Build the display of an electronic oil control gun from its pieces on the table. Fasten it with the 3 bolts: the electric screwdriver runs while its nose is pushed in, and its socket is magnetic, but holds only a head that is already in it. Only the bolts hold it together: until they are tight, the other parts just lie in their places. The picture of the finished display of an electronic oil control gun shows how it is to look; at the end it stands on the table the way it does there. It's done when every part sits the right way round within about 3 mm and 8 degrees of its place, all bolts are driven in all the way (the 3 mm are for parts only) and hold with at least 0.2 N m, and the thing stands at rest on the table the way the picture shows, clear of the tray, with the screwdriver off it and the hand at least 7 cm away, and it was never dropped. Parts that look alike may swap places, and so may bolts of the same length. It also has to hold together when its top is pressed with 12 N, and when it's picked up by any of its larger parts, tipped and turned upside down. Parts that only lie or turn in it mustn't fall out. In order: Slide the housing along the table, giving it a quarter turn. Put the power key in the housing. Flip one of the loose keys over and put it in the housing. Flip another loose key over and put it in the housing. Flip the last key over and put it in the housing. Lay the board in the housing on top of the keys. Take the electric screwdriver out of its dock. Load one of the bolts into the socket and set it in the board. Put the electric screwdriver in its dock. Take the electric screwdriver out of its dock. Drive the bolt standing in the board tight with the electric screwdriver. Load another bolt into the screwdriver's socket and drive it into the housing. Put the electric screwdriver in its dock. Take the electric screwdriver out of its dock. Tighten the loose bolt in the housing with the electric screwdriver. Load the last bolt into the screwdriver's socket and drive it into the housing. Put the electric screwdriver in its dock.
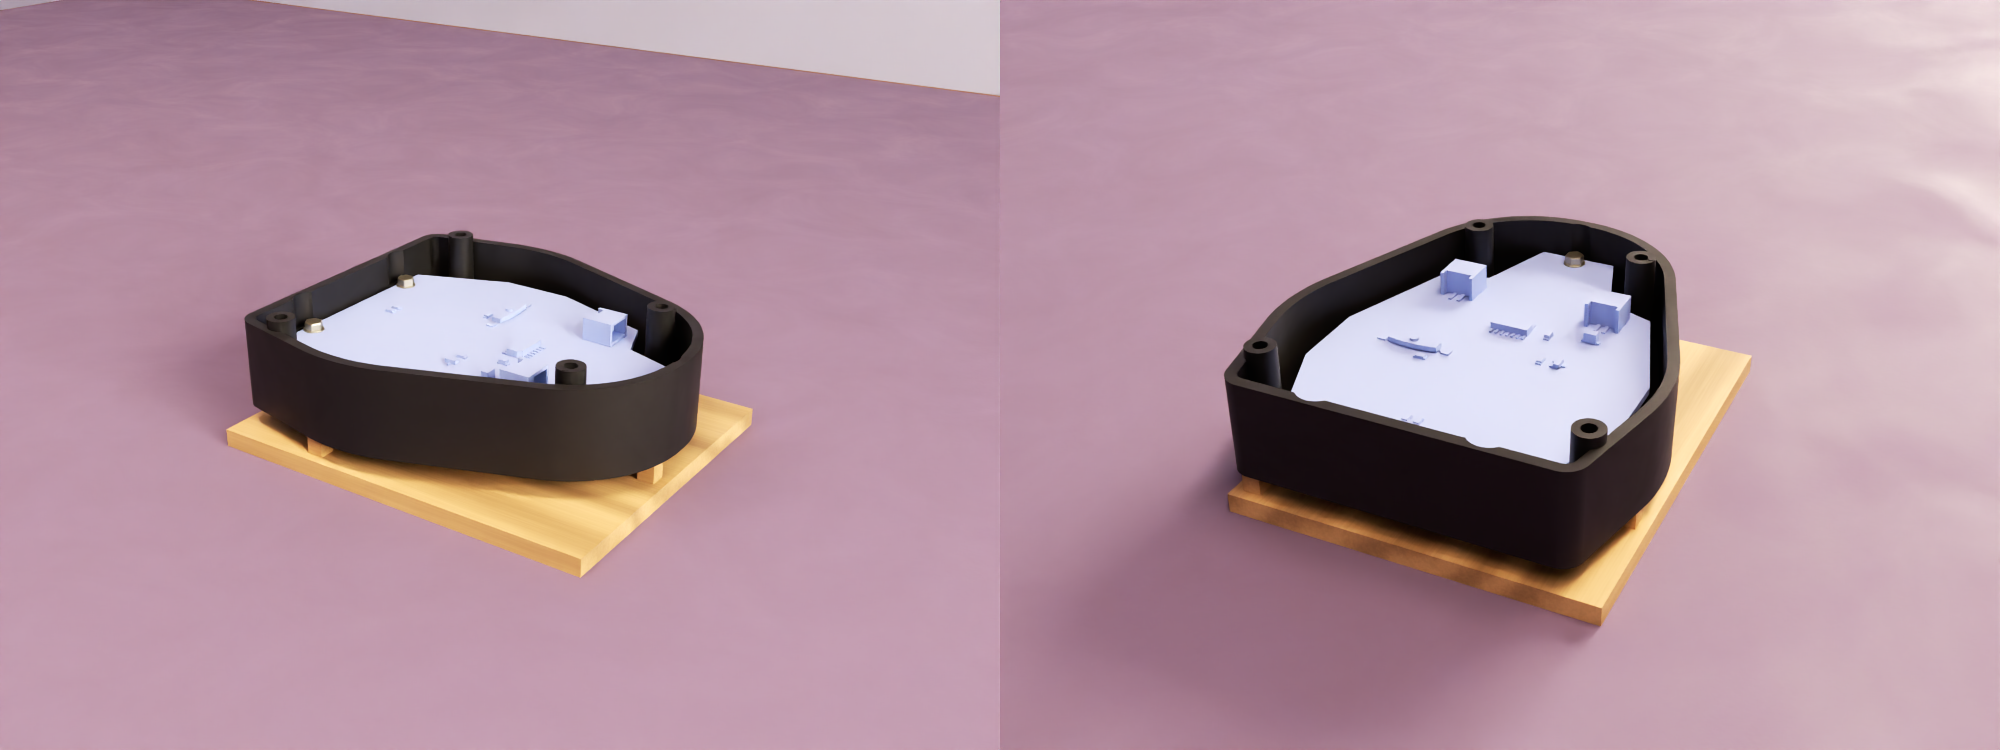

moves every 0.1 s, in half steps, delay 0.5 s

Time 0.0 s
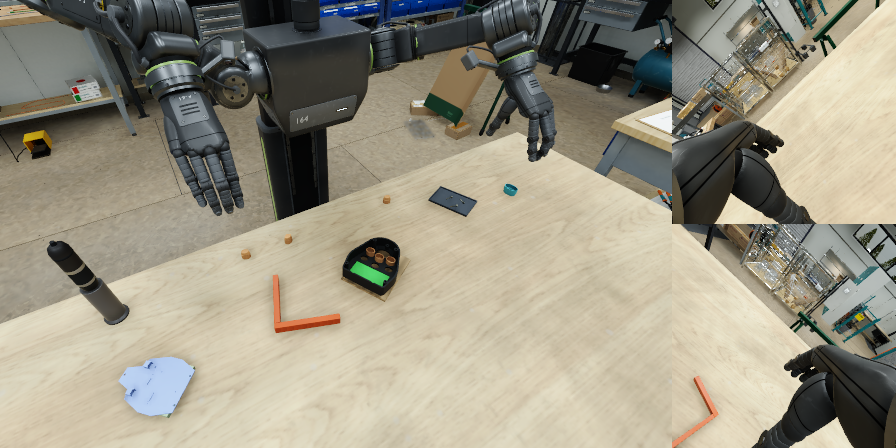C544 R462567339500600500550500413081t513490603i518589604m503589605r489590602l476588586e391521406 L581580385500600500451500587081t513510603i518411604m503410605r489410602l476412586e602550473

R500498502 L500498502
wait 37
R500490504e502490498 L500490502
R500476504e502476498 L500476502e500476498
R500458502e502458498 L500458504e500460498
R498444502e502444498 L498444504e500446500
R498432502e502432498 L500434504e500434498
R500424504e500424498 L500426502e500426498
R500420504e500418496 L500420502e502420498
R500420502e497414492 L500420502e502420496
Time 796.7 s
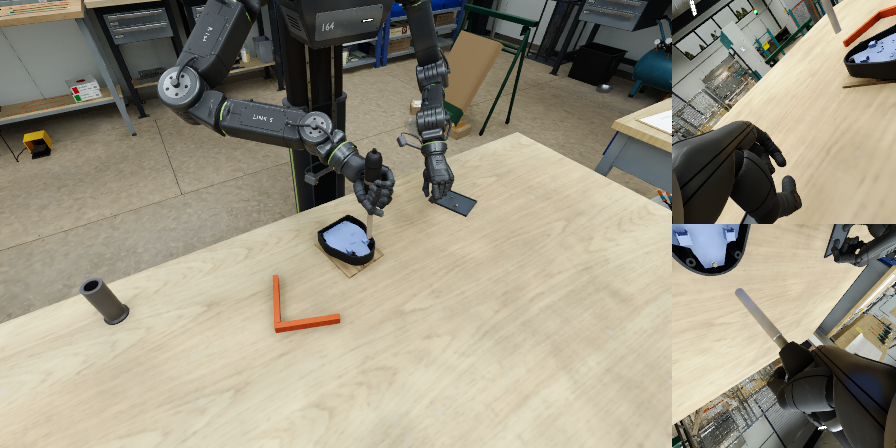C544 R520601361521516404588539526000t531555585i516529561m505528561r493524559l481527557e422571422 L565642421498599488478511597006t515474591i515448592m505464563r492466555l482467550e577598524

Rm499508482 L515504513504496498500
hold
Rt498507496
hold
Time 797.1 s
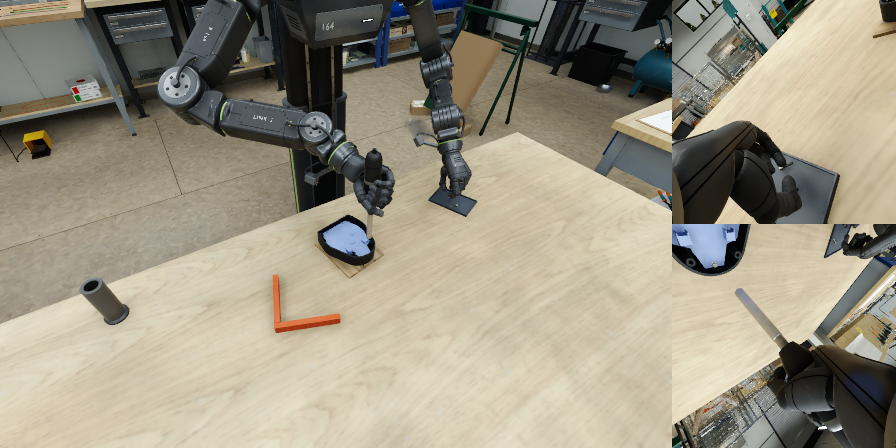C544 R520601361521516404588539526000t531555585i516529561m505528561r493524559l481527557e422571422 L579647432500600498465502594006t515474591i515448592m505464563r492466555l482467550e581597530

hold
Rm500507481
hold
hold
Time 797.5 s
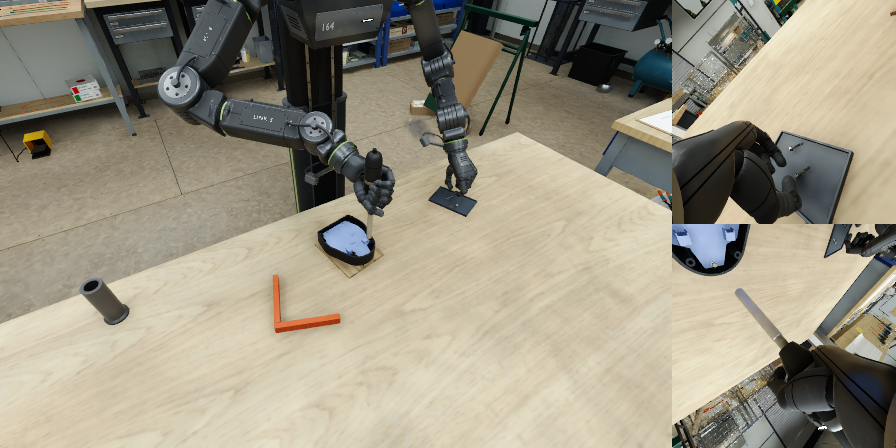C544 R520601361521516404588539526000t532555585i516529561m504528561r493524559l481527557e422571422 L582648434500600500462500593006t515474591i515448592m505464563r492466555l482467550e581596531

hold
hold
Rt497508496
Rm501508482
hold
hold
hold
Rt496508495
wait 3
Rm500507481
Rt497508495
hold
hold
Ri502510484
hold
L498502502
L494512500
L490520499
Rt497508494 L490522499
Ri501510485m499508481 L492518501
L496516502
L498512500
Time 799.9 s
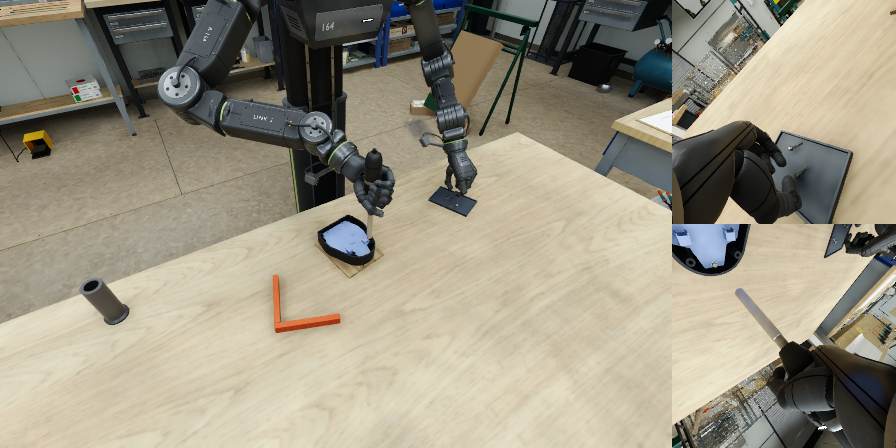C544 R520601361521516404588539526000t532555586i517529561m505528561r493524559l481527557e422571422 L582648434500600500462500593006t515474591i515448592m505464563r492466555l482467550e581597530

L500512500
Rt496507496 L500510502
hold
Rm500508481
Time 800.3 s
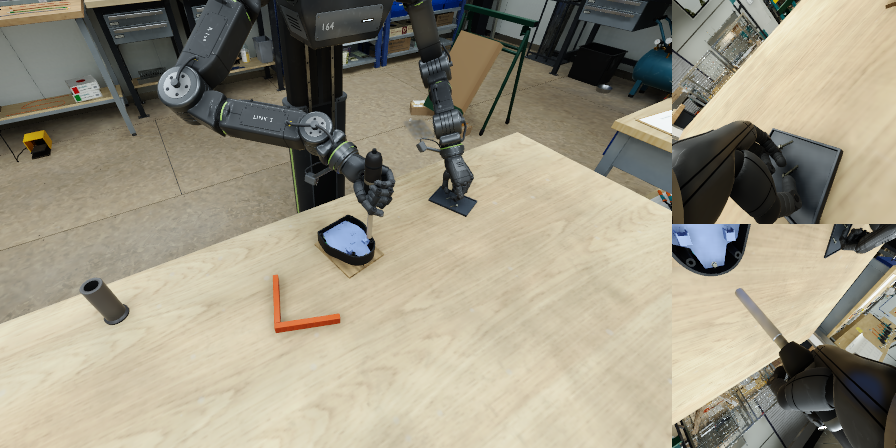C544 R520601361521516404588539526000t532555585i517529561m504528561r493524559l481527557e422571422 L580652433500600500462500593006t515474591i515448592m505464563r492466555l482467550e579598530

Rt497506496
hold
Ri500510484
Rt497506497 Li500499502
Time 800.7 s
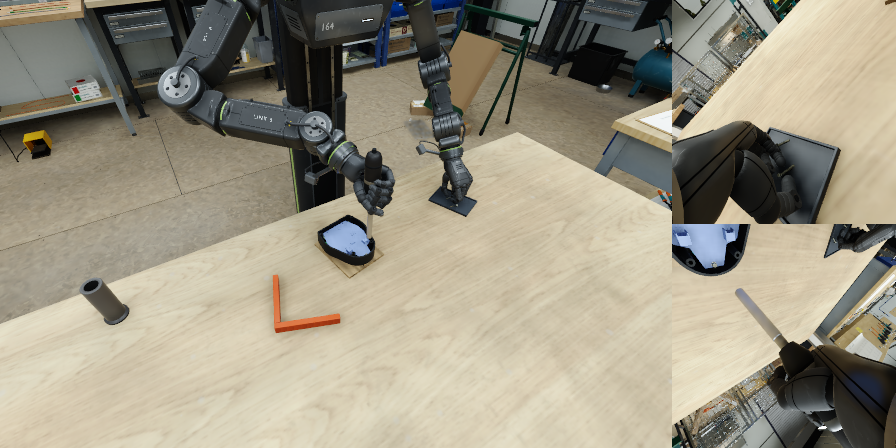C544 R520601361521516404588539526000t531555585i517529561m504528561r493524559l481527557e422571422 L580654433501600500462500593005t515473590i515448591m505464563r492466555l482467550e578598529

Li499499502
Rm501508482 L500502502
Lt500497500i500502501
Lt500496500i500504501
L498502504t500496500
Ri501510484 Lt500497500i501504501
Lt500497500i501504500
L500502504t500497500i500504500
Rm500507481 Lt500497500i500504500
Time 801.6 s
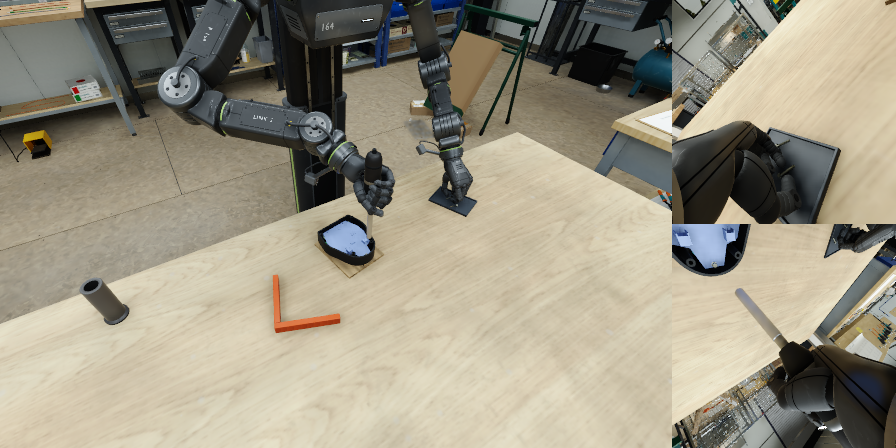C544 R520601361521516404588539526000t531555585i516529561m505528561r493524559l481527557e422571422 L580654433500600500462500593002t515471590i515450591m505464563r492466555l482467550e578598529

Lt500497500
Lt500499499i500501500m500500499
Lt501497498i501503498m500500498r500500498l500500498
Lm500500497
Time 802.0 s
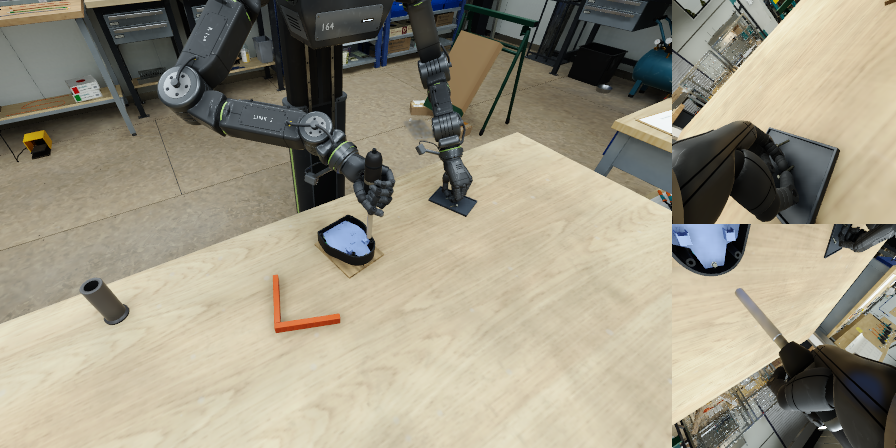C544 R520601361521516404588539526000t531555585i516529561m505528561r493524559l481527557e422571422 L580654433500600500462500593000t515468590i516454591m505464563r492466555l482467550e578598529

L500498502t501496498m500500497r500500497l500500498
L500494502i500503499m500500497l500500498
L500488502t500497499m500500497r500500498e510496501
L500484502r500500498l500500498
L500488504m500500497r500500498
